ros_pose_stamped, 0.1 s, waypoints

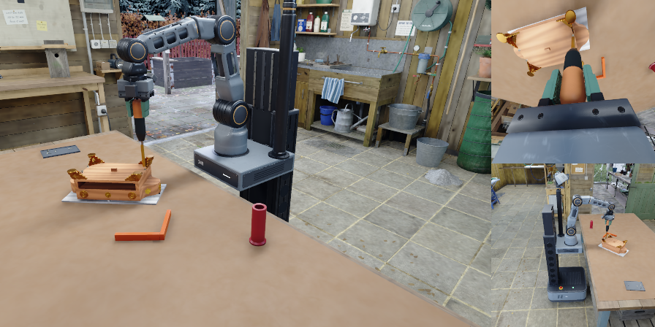R 456 10 287, 0 0 -100, -69 72 0, 34. Base. Camera 903 994 549, -63 -67 -39, -74 68 3
pose: {position: {x: 0.4560, y: 0.0099, z: 0.2874}, orientation: {x: 0.373, y: -0.928, z: 0.000, w: 0.002}}
gripper: {position: 0.0338}
base: {forward: 0.0000, left: 0.0000, turn_left: 0.000}

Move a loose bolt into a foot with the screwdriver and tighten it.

pose: {position: {x: 0.4697, y: 0.0256, z: 0.2995}, orientation: {x: 0.371, y: -0.928, z: 0.000, w: 0.002}}
gripper: {position: 0.0198}
base: {forward: 0.0001, left: 0.0000, turn_left: 0.001}
